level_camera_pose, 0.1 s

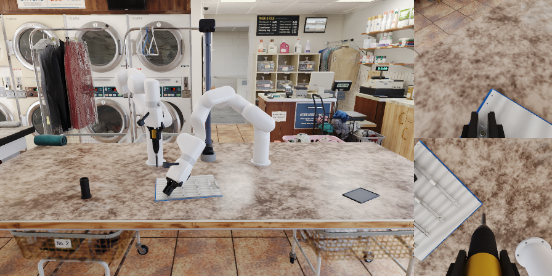R -272 380 1420, 2 100 0, -82 1 57, 35. L -180 582 1191, -52 71 -47, -67 0 74, 10. Camera 627, 0 27 96, 100 0 0
R432595605502600500418501557035 L455646548448571453433500574010

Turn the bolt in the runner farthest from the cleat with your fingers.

R432595605502600500418501557000 L455646548448571453433500574000
